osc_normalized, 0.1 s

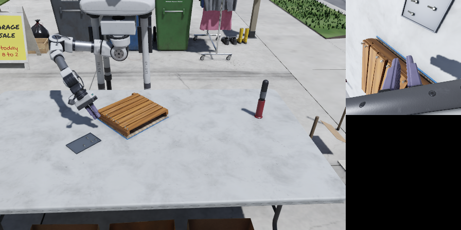R 665 -98 848, 29 53 -80, -12 -81 -58, 13. Base. Camera 2018 202 1727, -84 6 -54, 6 100 2

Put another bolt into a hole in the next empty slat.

[0.032, -0.021, -0.006, 0.056, 0.111, -0.199, 0.76, 0.000, 0.000, 0.000]
